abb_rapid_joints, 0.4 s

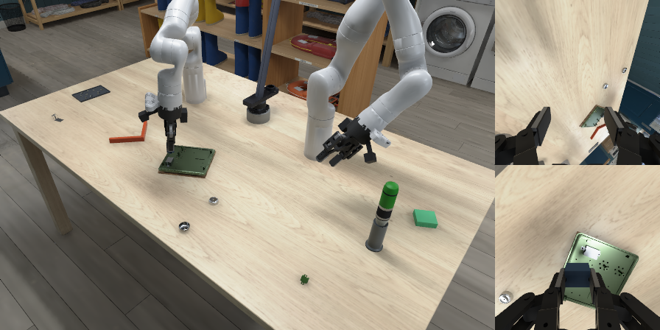R joints 53 41 18 83 -6 57 -74, 475 14 126, 8 -8 -99, -60 -80 2, 31. L joints -79 21 -2 130 -38 59 36, 265 486 167, 45 -46 -76, 80 -18 58, 70. Camera 1103 898 831, -60 -52 -61, -66 75 0
T_ROB_R: MoveAbsJ [53.3,41.2,17.6,83.0,-6.2,56.8,-73.6], vmax, fine, tool0;
T_ROB_R: g_MoveTo 30.6;
T_ROB_L: MoveAbsJ [-79.3,21.3,-1.6,130.0,-38.3,59.3,35.9], vmax, fine, tool0;
T_ROB_L: g_MoveTo 69.9;

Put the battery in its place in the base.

T_ROB_R: MoveAbsJ [52.0,43.0,18.6,88.7,-15.3,51.2,-85.6], vmax, fine, tool0;
T_ROB_R: g_MoveTo 0.0;
T_ROB_L: MoveAbsJ [-77.5,20.9,6.6,124.3,-32.0,54.5,20.2], vmax, fine, tool0;
